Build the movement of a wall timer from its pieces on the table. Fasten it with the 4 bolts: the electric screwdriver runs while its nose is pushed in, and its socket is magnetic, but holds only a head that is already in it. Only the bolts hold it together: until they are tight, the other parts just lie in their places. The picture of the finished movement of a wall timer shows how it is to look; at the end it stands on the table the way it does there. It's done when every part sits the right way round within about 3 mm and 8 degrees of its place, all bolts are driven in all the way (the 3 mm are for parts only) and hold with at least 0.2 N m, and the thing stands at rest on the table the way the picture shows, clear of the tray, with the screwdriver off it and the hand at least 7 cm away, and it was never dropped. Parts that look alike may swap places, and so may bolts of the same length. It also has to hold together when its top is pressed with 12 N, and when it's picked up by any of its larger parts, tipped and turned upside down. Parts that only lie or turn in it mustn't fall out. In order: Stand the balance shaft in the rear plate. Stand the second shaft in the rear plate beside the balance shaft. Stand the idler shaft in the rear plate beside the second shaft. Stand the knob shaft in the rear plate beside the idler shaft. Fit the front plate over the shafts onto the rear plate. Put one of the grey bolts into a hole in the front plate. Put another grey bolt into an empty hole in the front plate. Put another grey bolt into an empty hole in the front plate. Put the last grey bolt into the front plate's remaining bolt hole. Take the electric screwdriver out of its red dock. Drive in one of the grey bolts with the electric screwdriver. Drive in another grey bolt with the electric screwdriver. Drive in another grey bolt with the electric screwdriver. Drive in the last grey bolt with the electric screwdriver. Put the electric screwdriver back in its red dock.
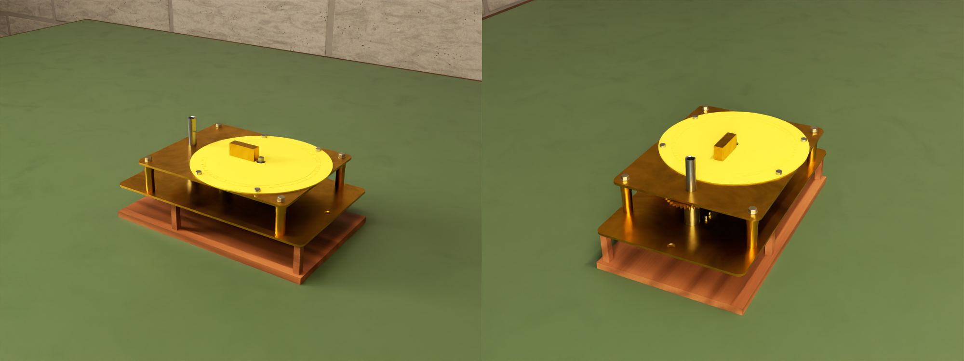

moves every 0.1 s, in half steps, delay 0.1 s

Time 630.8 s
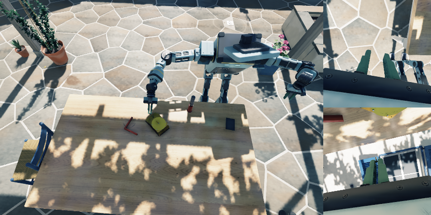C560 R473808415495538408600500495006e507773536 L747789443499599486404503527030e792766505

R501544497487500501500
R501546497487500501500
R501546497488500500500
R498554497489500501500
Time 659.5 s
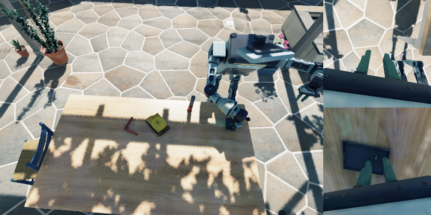C560 R652850409502600500527500404026e597795465 L770789439499599486404503529030e816766501

R500500500500498500500
hold
hold
hold
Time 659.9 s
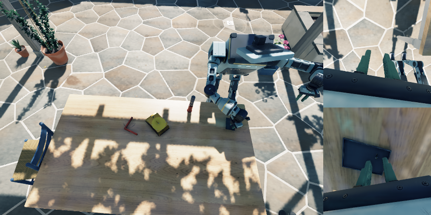C560 R652850409502600500529500404026e597795465 L770789439499599486404503529030e816766501

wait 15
R500500500500502500500
R500500500500512500500
R500500500500524500500
R499498503500538500500
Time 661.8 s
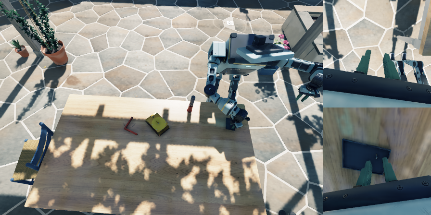C560 R652850409502600500520500402026e597795465 L770789439499599486404503529030e816766501

R499498503500548500500
R499500503500540500500
R501502502500524500500
R500502500500510500500
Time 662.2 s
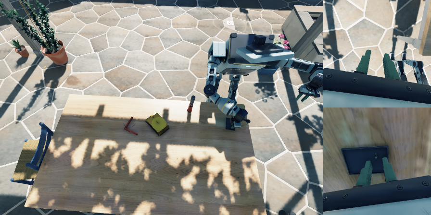C560 R652850410501600500493500400026e597796465 L770789439499599486404503529030e816766501

R500500500
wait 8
R500502500500500500485
R500504500
R501508502
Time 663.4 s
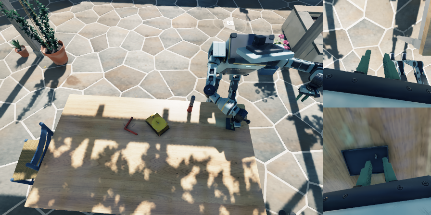C560 R652850410501600500492500400020e597796465 L770789439499599486404503529030e816766501

R499510503
R498512501
R497510499
R500506500
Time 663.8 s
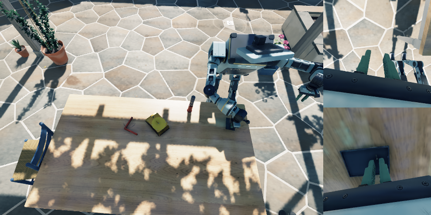C560 R652852410501600500492500400011e597797466 L770789439499599486404503529030e816766501

hold
R500502500
hold
R500500500
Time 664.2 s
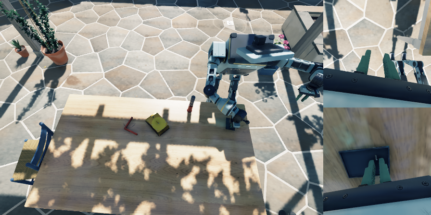C560 R652853410501600500492500400011e597797466 L770789439499599486404503529030e816766501

R500500500
R500502500
R500506500
R500508500502502499500
R500506500
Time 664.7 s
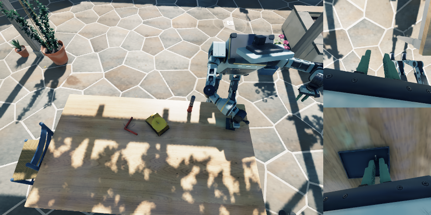C560 R652854410502600501491501400011e597798466 L770789439499599486404503529030e816766501

R500504500500500500500
hold
R500504500
hold
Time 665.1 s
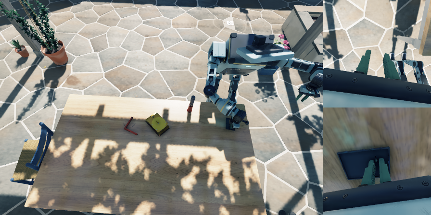C560 R652854410502600501491501400011e598798466 L770789439499599486404503529030e816766501

hold
R502502499
hold
R500500500
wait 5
R500500500500500500489
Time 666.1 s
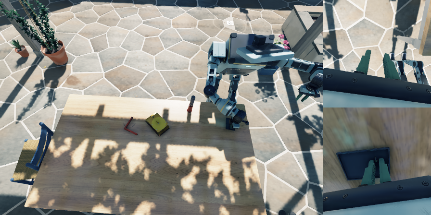C560 R652855410502600501491501400011e598798466 L770789439499599486404503529030e816766501

R503500501
hold
hold
hold
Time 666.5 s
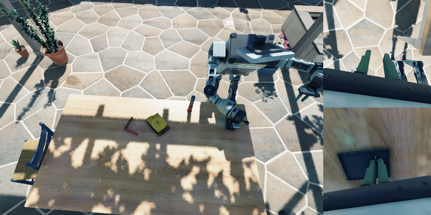C560 R652855410502600501491501400006e598798466 L770789439499599486404503529030e816766501

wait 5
R500498500
R500490500
R502478499
R501466497
R501450497
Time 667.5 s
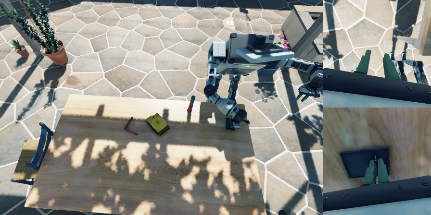C560 R652850410502600501491501400006e598796465 L770789439499599486404503529030e816766501

R499430498
R497414499
R500402500
R500398500
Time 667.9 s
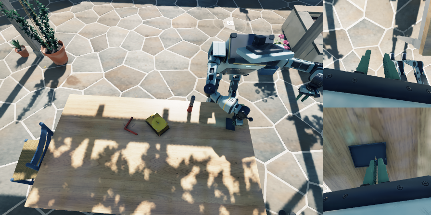C560 R652833410502600500491501400006e596788463 L770789439499599486404503529030e816766501

R500400500
R500408500e500438491
R502418499e498428492
R500432500e495432496
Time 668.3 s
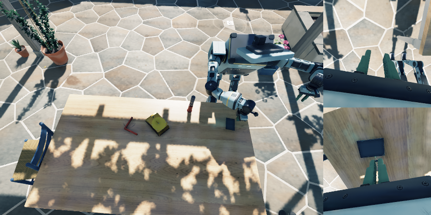C560 R652813410502600500492501400006e596775461 L770789439499599486404503529030e816766501

R498454501
R497472499e498472501
hold
R500496500
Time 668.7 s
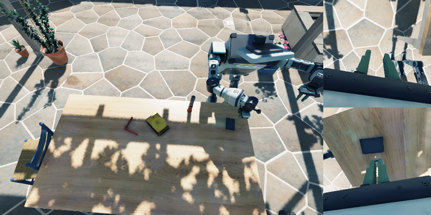C560 R652806410502600500492501400006e596768461 L770789439499599486404503529030e816765501

hold
hold
hold
B500498500
B501496500
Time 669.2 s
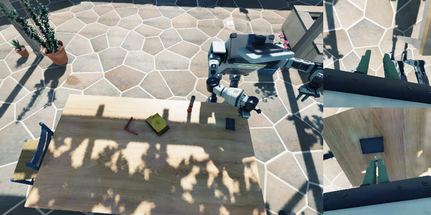C560 R652806410501600501492501400006e596768461 L770789439499599486404503529030e816766501

B502494500
B502491500
B503488500
B503486500
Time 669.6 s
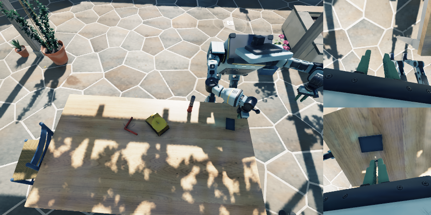C560 R648806409501600501492501400006e592768460 L766789439499599486404503529030e812766500

B504484500
B505482500
B505480499
B505477499
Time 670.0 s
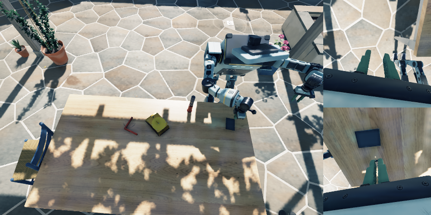C560 R640806408501600501492501400006e584768459 L758789437499599486404503529030e805766499

B506475500
B507473500
B507472500
B507470500
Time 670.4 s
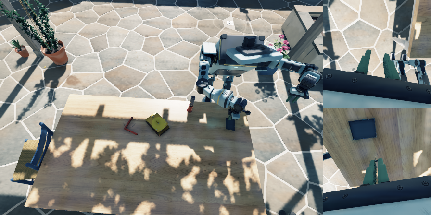C560 R628806406502600501492501400006e573768457 L747789435499599486404503529030e793766496

B508468500
B508466499
B508465499
B509464499
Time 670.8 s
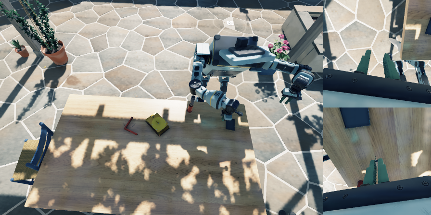C560 R614806403502600501491501400006e558768455 L732789432499599486404503529030e778766494

R500500500 B509463500
B509462500
B510461500
B510461499
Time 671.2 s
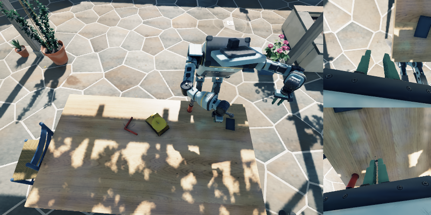C560 R597806400502600501491501400006e541768452 L715789429499599486404503529030e762766491

B510460499
B510460500
B510459500
B510459500
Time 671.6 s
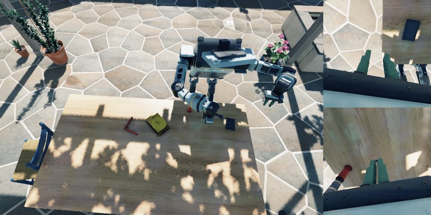C560 R579806397502600501491501400006e524768449 L697789426499599486404503529030e744766487

B509460499
B509460499
B510460499
B510460500
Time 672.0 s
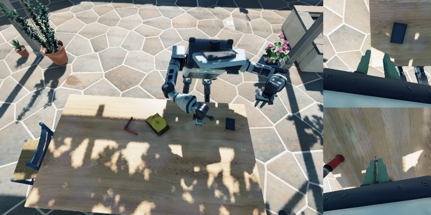C560 R561806394502600501491501400006e506768446 L680789423499599486404503529030e726766484

B510461500
B509462500
B509464499
B509464499
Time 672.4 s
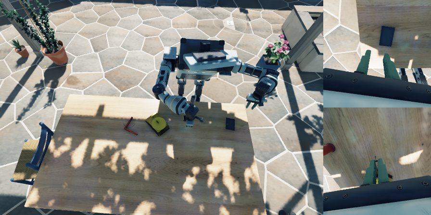C560 R544806391502600501491501400006e489768443 L663789420499599486404503529030e710766481

B508466500
B508467500
B508469500
B507470500
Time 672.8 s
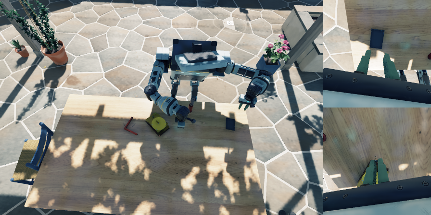C560 R530806389502600501491501400006e474768441 L648789417499599486405503529030e695766478

B507472500
B506473499
B506476499
B505478500
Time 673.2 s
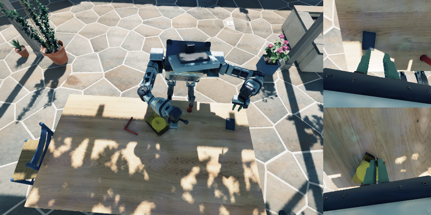C560 R518806387502600501491501400006e463768439 L636789415499599486405503530030e683766476

B505480500
B504482500
B504485500
B503487500
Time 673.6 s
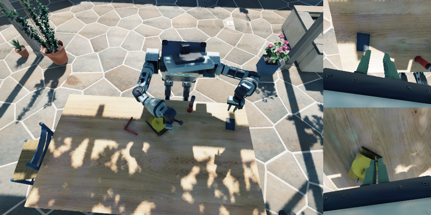C560 R510806386502600501491501400006e455768437 L628789414499599486405504530030e675766475

B503489500
B502492500
B501494500
hold
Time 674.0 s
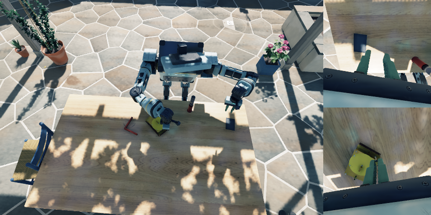C560 R506806385502600501491501400006e451768437 L624789413499599486405503530030e671766474

hold
hold
hold
hold
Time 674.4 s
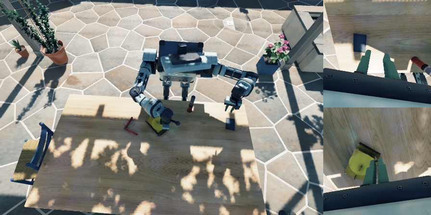C560 R506806385502600501491501400006e451768437 L624789413499599486405503530030e671766474

hold
hold
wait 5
R500500500499496498500
R499502503500488496500
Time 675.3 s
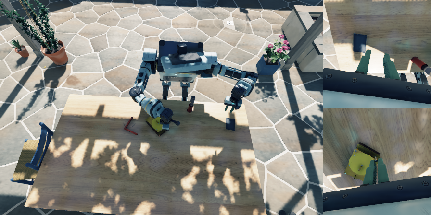C560 R506806385502600500492501400006e450768437 L624789413499599486405503530030e671766474

R498506504499476489500
R496512505497460483500
R492514507495448480500
R491514508493442476500
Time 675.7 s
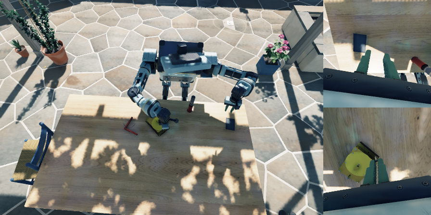C560 R505808386513599500519498402006e444772439 L624789413499599486405503530030e671766474

R492512507490440474500
R492516507487436473500
R491516508484434472500
R491514508480436472500
